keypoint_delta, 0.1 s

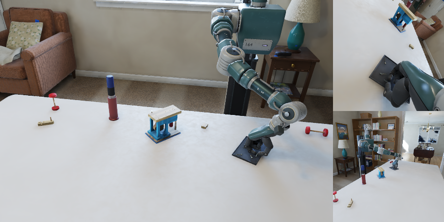R 360 661 786, 10 99 -13, -82 15 55, 0, tips 18 37 106, 18 58 108, 7 43 74, -10 40 66, -21 39 59. Base. Camera 662, 1 51 86, 100 -1 0

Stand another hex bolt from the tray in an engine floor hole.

R500501499t500500500i500499500m500500500r500500500l500500499 B500500500
